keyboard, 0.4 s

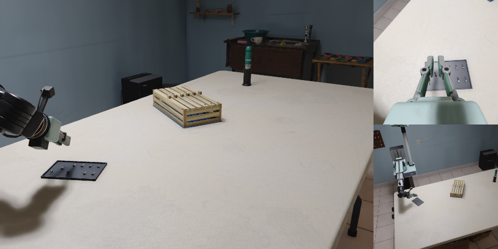R -338 365 870, 11 60 79, 99 0 -14, 10. Base. Camera 449, 0 35 94, 100 1 0

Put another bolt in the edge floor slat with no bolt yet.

> d29 f28 s6 i4 e2 l1
